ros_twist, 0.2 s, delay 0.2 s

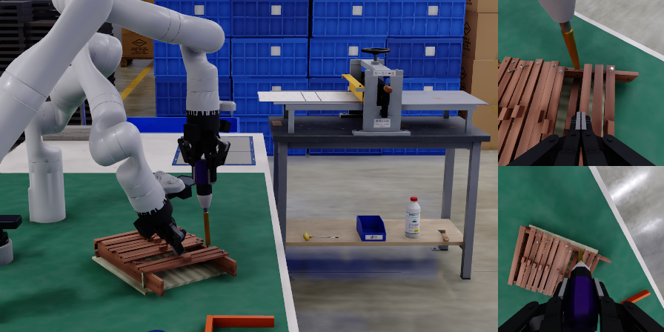R 515 -37 228, 1 -4 -100, 83 -55 3, 34. L 453 -107 76, 35 40 -85, 66 -74 -8, 0. Camera 585 -1731 669, 2 97 -24, 100 -2 0

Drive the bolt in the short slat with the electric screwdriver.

right_twist: {linear: {x: 0.000, y: 0.000, z: 0.000}, angular: {x: 0.00, y: 0.00, z: 0.00}}
right_gripper: {position: 0.000}
left_twist: {linear: {x: 0.000, y: 0.000, z: 0.000}, angular: {x: 0.00, y: 0.00, z: 0.00}}
left_gripper: {position: 0.000}
